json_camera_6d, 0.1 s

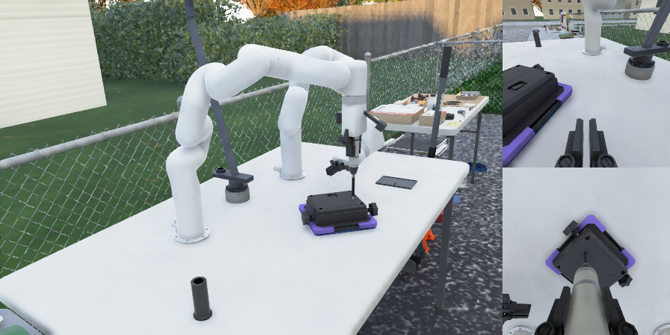R 340 -66 1390, 6 95 31, -60 29 -74, 34. L 328 9 1688, -79 47 -38, -54 -24 81, 6. Camera 677, -7 -94 -32
{"right": {"position": [0.340, -0.066, 1.390], "rotation": [0.794, 0.143, -0.590, -0.604, 0.286, -0.744], "gripper": 0.034}, "left": {"position": [0.328, 0.009, 1.688], "rotation": [-0.292, -0.847, -0.444, -0.537, -0.239, 0.809], "gripper": 0.006}}

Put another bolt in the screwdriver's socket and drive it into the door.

{"right": {"position": [0.340, -0.061, 1.393], "rotation": [0.795, 0.143, -0.590, -0.604, 0.285, -0.745], "gripper": 0.000}, "left": {"position": [0.328, 0.009, 1.688], "rotation": [-0.292, -0.847, -0.444, -0.537, -0.239, 0.809], "gripper": 0.009}}
